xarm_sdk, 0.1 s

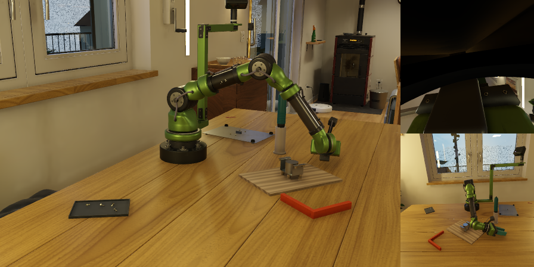R 461 234 785, -13 91 -38, -99 -14 0, 26. Camera 716 -1305 1244, -43 87 -26, 90 45 1
arm.set_servo_cartesian([460.8, 234.1, 785.1, 179.9, 67.6, -81.9])
arm.set_gripper_position(233)

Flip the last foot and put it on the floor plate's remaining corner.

arm.set_servo_cartesian([460.9, 235.8, 786.3, 180.5, 61.0, -81.4])
